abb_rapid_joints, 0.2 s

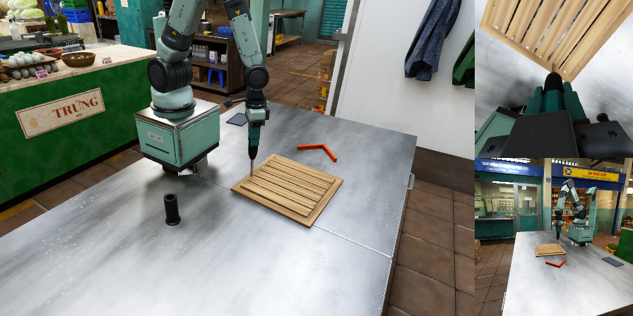R joints 5 23 18 140 -21 19 -9, 304 33 188, 1 0 -100, 66 -75 0, 32. Camera 711 -725 649, -45 72 -53, 84 54 2
MoveAbsJ [4.7,22.6,18.2,139.8,-20.7,19.4,-9.4], vmax, fine, tool0;
g_MoveTo 32.0;

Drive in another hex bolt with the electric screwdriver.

MoveAbsJ [4.4,23.0,17.8,139.9,-21.0,18.9,-9.2], vmax, fine, tool0;
g_MoveTo 22.0;
